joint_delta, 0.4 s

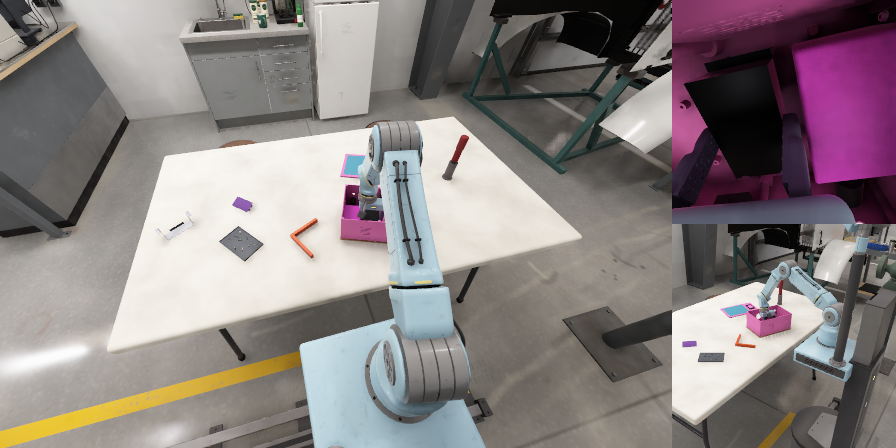R joints 11 61 -2 86 -7 50 -9, 601 -104 817, -16 7 -99, 35 94 2, 57. Torso joints 583. Base. Camera 14 165 1564, 61 -16 -78, -25 -97 0

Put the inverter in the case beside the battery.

R500499500502500498501515 B500500500
